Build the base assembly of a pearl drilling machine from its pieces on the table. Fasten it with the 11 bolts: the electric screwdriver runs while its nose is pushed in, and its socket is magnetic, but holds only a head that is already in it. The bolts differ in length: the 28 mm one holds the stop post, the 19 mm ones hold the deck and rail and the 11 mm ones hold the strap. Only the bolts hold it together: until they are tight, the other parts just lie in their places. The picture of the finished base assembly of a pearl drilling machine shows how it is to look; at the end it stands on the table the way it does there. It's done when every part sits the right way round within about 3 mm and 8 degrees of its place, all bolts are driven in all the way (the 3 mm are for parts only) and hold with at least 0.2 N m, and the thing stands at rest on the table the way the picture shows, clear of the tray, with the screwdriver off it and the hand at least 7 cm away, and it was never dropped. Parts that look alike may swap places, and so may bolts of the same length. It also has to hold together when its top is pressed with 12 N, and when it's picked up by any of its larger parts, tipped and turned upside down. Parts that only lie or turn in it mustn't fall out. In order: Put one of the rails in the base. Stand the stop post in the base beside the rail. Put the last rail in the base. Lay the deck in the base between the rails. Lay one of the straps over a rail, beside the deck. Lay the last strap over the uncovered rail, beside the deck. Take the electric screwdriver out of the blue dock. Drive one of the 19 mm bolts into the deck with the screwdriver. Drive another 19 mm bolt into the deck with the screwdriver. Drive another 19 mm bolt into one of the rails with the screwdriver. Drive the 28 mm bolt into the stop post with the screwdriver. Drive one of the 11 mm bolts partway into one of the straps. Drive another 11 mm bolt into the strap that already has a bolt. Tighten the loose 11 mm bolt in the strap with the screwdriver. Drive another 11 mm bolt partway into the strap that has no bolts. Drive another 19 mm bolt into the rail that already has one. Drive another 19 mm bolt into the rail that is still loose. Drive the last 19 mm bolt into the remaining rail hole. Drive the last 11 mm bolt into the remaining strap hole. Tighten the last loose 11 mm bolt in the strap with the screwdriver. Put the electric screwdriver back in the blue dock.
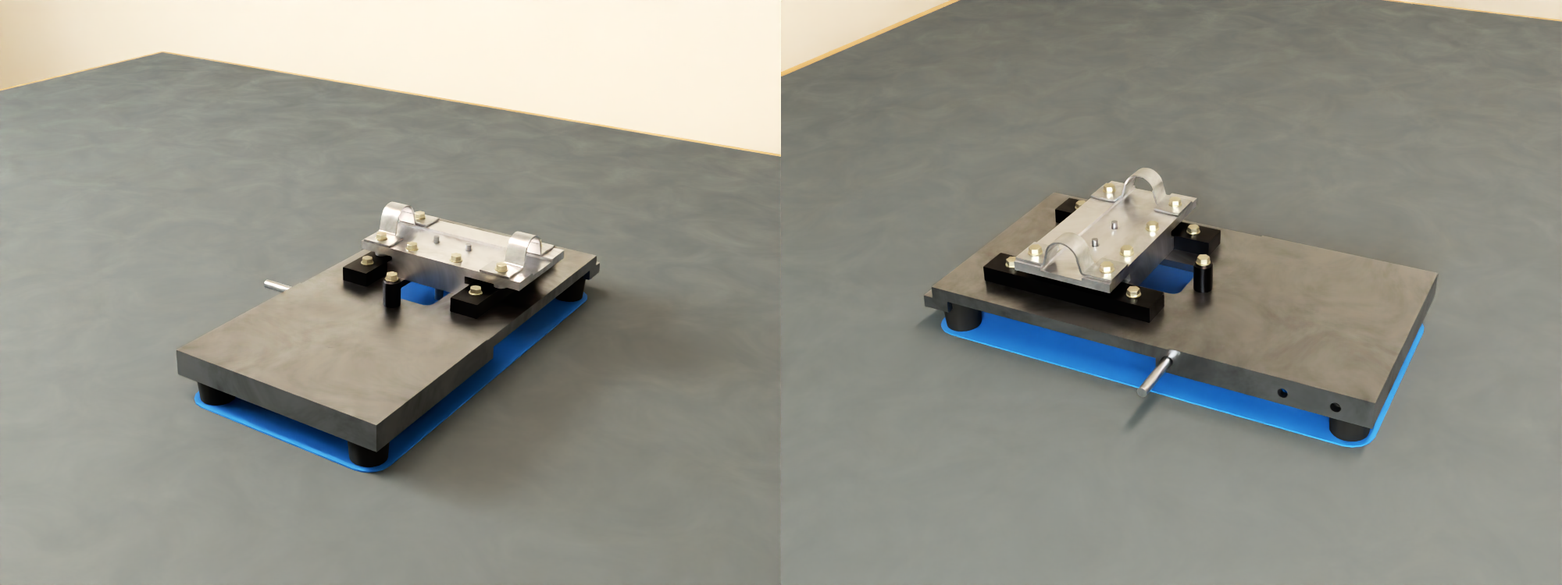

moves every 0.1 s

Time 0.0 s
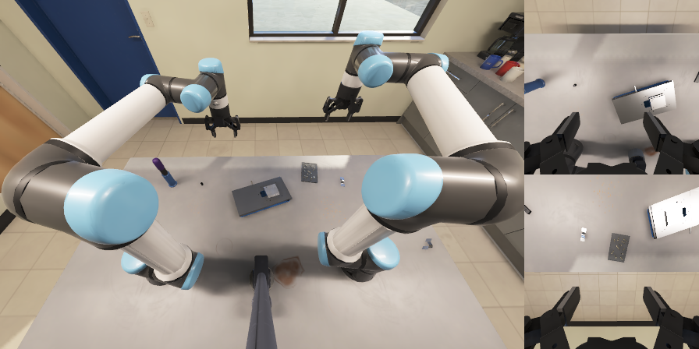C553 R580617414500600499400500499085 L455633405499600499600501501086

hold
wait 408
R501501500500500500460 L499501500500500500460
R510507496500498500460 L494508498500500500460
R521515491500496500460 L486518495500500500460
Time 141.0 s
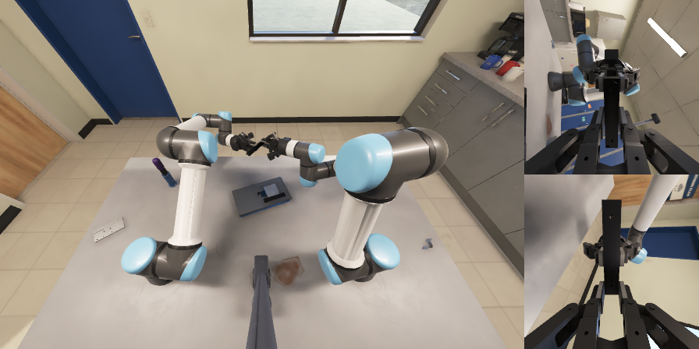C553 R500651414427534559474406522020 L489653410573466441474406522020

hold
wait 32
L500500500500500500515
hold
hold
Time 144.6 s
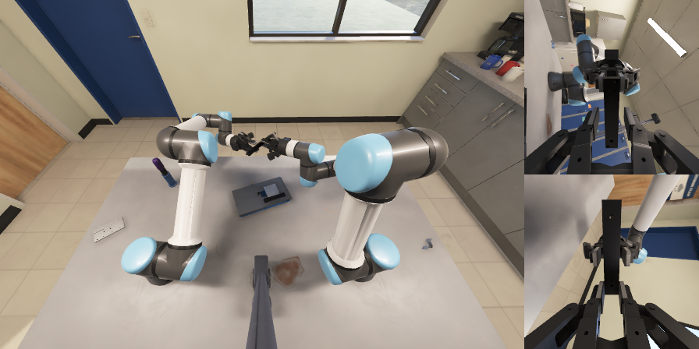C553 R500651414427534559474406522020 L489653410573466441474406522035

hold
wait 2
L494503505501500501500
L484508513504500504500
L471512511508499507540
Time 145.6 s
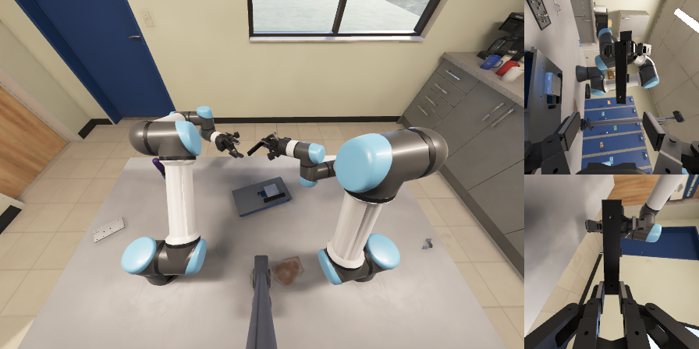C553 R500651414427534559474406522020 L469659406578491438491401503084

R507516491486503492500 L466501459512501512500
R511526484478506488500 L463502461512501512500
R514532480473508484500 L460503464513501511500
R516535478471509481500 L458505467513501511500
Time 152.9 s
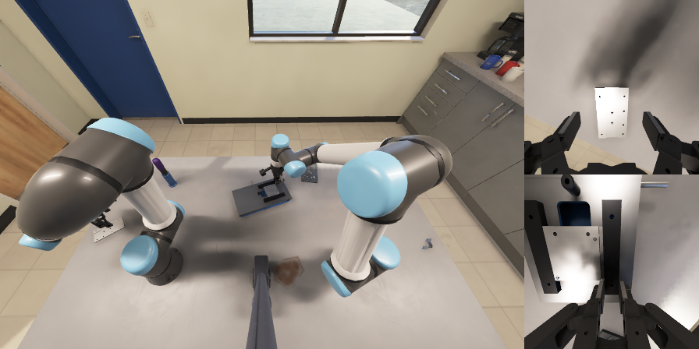C553 R518699390502600500466500594020 L319694332501600499556499417084

R500502500
hold
R500501500
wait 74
R500501500500500500514 L500503500
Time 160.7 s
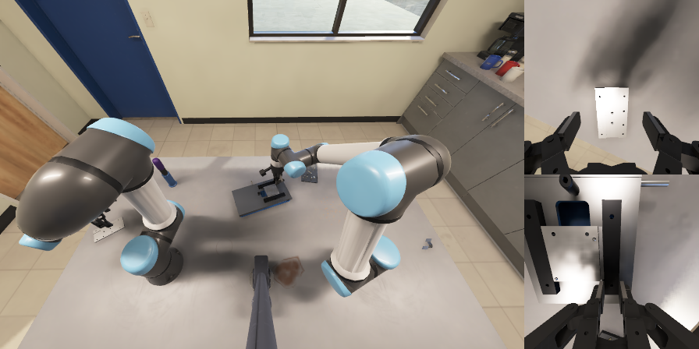C553 R518700390501600500466500594020 L319694332501600499556499417084

R500501500500500500509 L498514498500499500500
R500498500 L497525496
R500488500500497500500 L497531496
R501476500500493500500 L496529498
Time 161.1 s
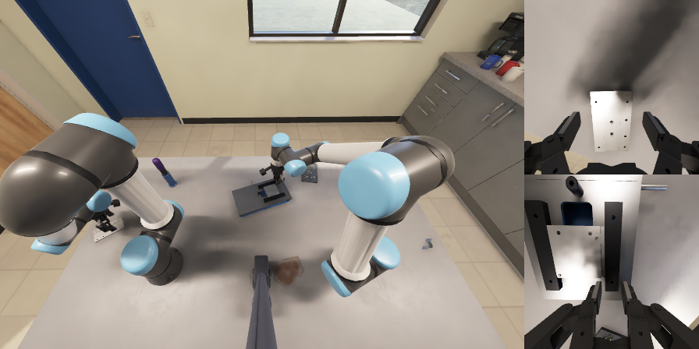C553 R518696390501600500463500593029 L317705331501600499557499418084

R507466500500489500500 L498523499
R516466501500487500500 L499515500
R532480503499487500500 L500507500
R546496505499487500500
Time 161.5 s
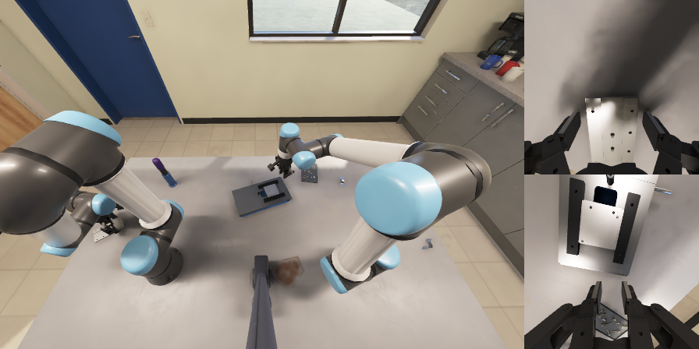C553 R528685391501600500446500584029 L317711331501600499557499418084

R552503504499487500500 L500500500
R552504504500487499500 L500500500500499500500
R551503504500487499500
R552503505500487499500
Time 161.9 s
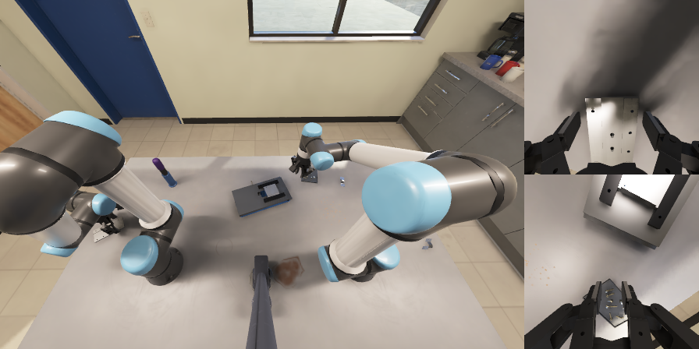C553 R551687392500600500430499571029 L317711331501600500558499418084

R552503505500487499500
R553503505499487499500
R552503504499487499500
R552504503500487499500
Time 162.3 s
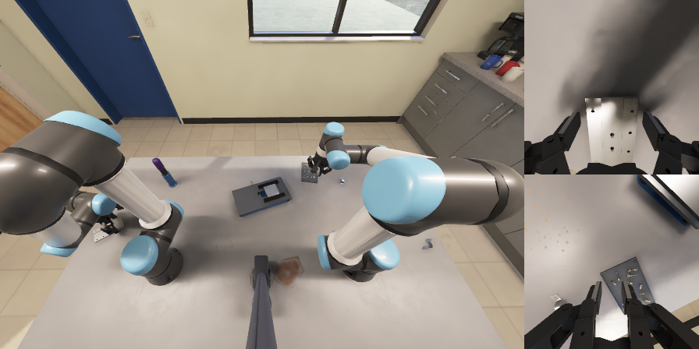C553 R574688394499600500417499555029 L317711331501600500558499418084

R553504504500487499500
R552504505500487499500
R551504505500487499500
R551505505500487499500
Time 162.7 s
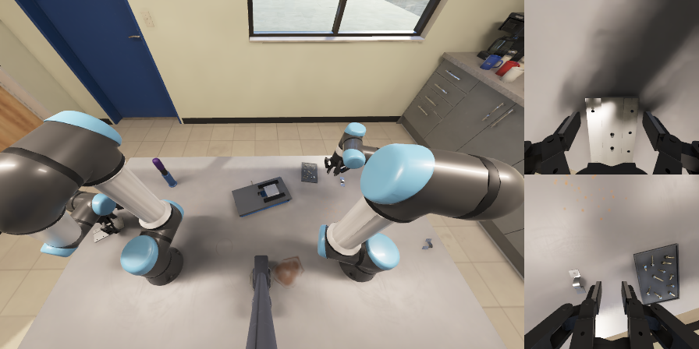C553 R596690396498600500407499537029 L317711330501600500558499418084

R549504504500488499500
R545503503500489499500
R537502502500491499500
R526502502500494499500
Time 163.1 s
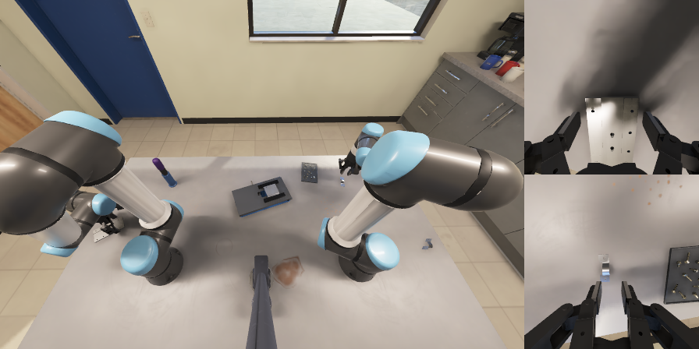C553 R614691397498600500403498523029 L317711330501600500558499418084

R513501501
hold
R500500500500500499500
hold
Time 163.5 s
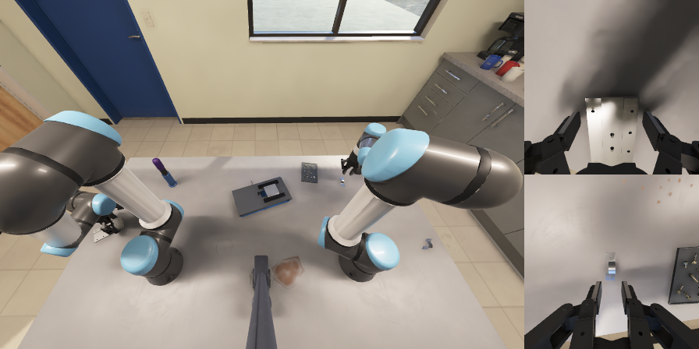C553 R616691397499600500402499521029 L317711331501600499558499418084

hold
hold
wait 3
L500500500500500500460
L500500500500500500460
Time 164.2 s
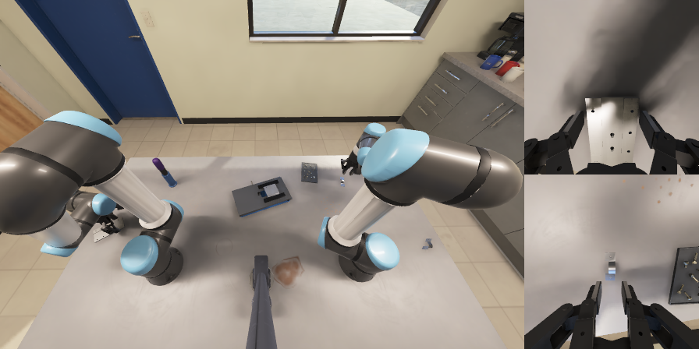C553 R616691398499600500402499521029 L317710330501600499558499418068

L500500500500500500460
L500503500500500500490
L500502500500500500490
L500501500501500501490
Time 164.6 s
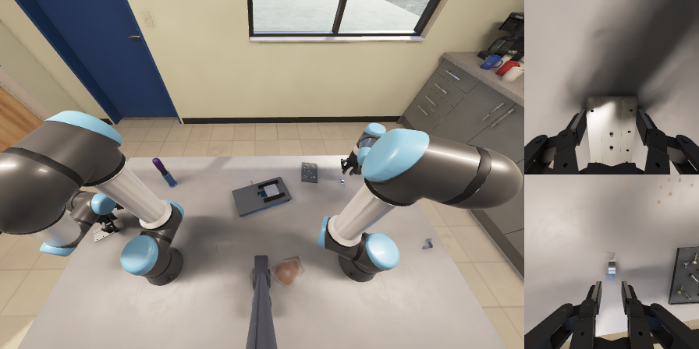C553 R616691398499600500402499521029 L317710330502600499558498418067

hold
hold
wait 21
L502494501500503500500
L505480501500507500500
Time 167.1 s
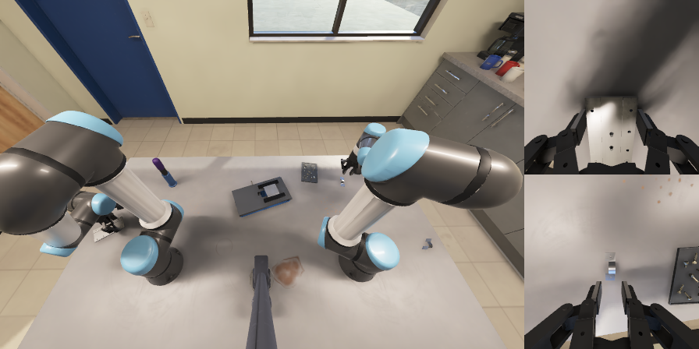C553 R616691397499600500402499521029 L317709331501600500556499417067

L516471503500510500500
L532471506500512500500
L544477507500513500500
L549482508500514500500
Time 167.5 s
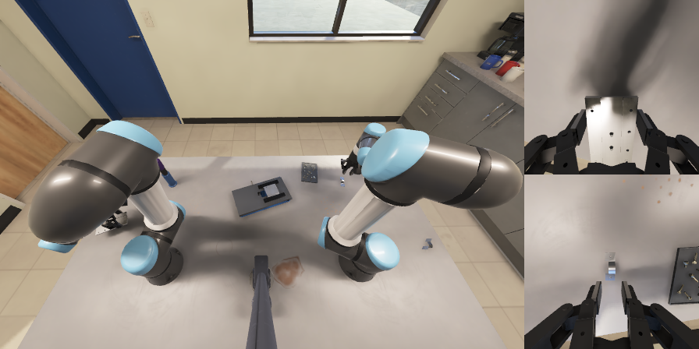C553 R616691398499600500402499521029 L330698333500600500541500409067

L551485508499514499500
L551487508499513499500
L552488509500513499500
L552490510500514498500
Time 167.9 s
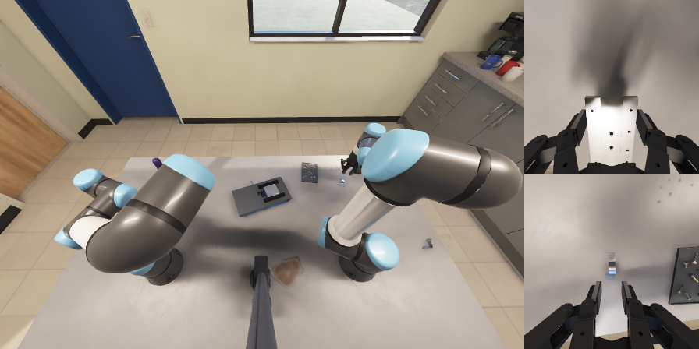C553 R616691397499600500402499521029 L352692336500600500522500402067

L552491510500514499500
L552494509500513499500
L552496509500513499500
L552496509500514498500
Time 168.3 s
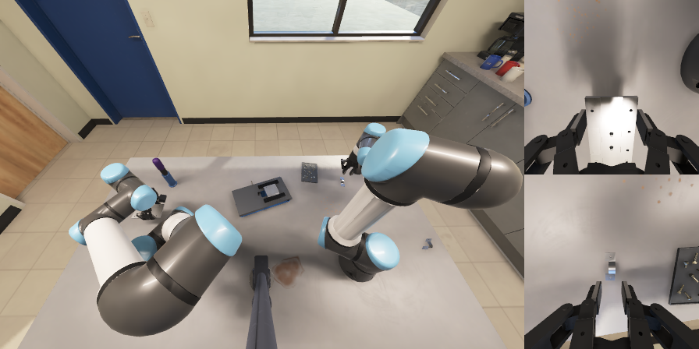C553 R616691397499600500402499521029 L375690340499600499502499400067

L552496509500514499500
L552497509500513499500
L553497510500513499500
L553498510501514499500
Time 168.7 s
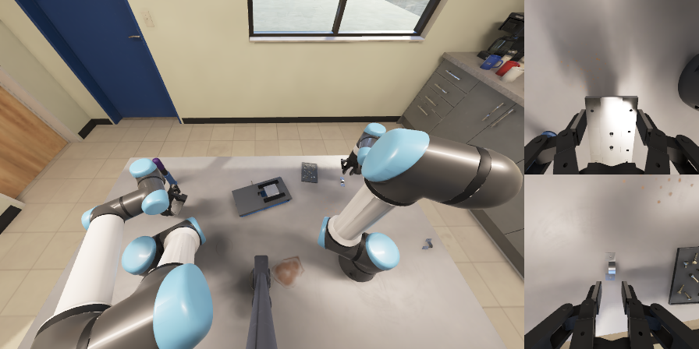C553 R616691398499600500402499521029 L397688344499600499481499402067

L553498509501514499500
L552498508500513499500
L553498509500513498500
L553499510500513498500
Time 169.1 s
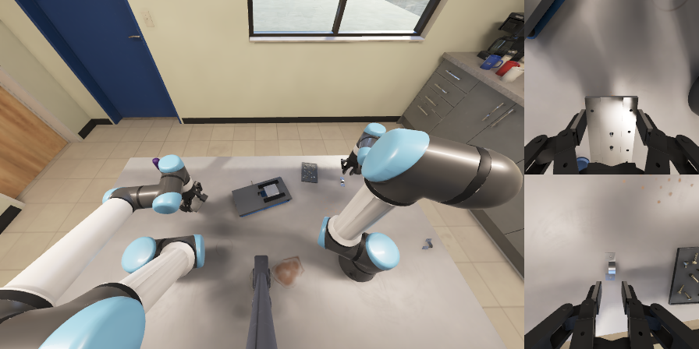C553 R616691398499600500402499521029 L420688348499600499461498408067

L553499511501513499500
L553498511501513499500
L553498510500513499500
L554499509500514498500
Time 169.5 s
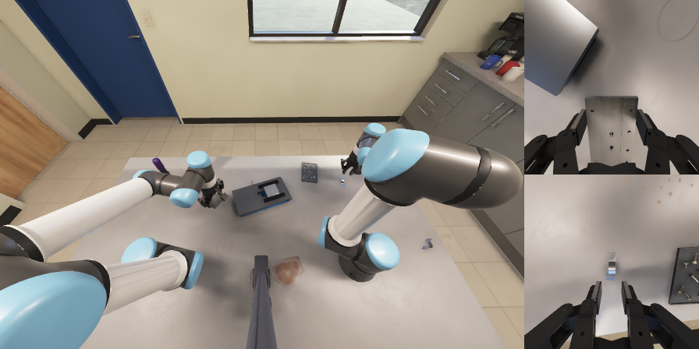C553 R616691398499600500402499521029 L443687352498600499444498417067

L553499509500513498500
L553499510500513499500
L553500510500513499500
L553501509501513498500
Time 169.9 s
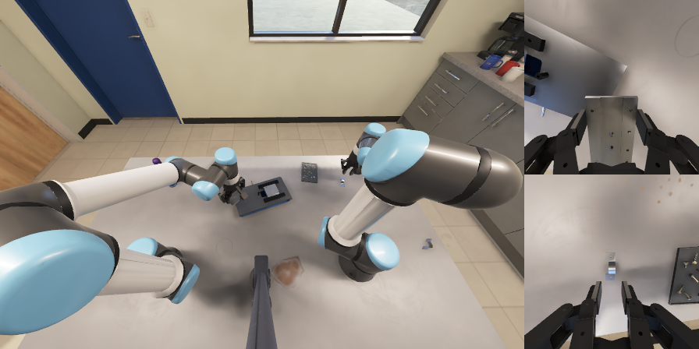C553 R616691397499600500402499521029 L466687356498600499428498430067

L554501509501514498500
L553501509500514499500
L552502509500513499500
L553503509500513499500
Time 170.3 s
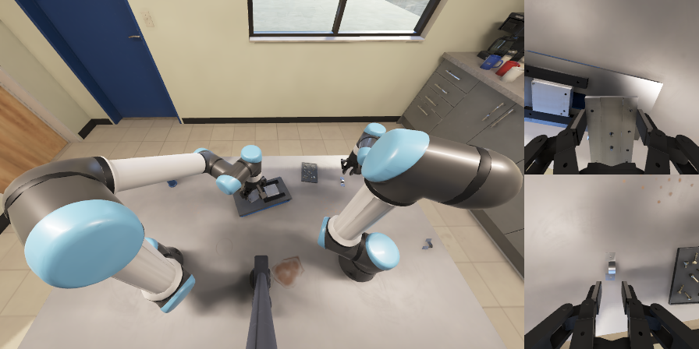C553 R616691397499600500402499521029 L489688360498600500415498447067

L552504509500513499500
L550505510500512499500
L542508508501510498500
L527512505501507499500
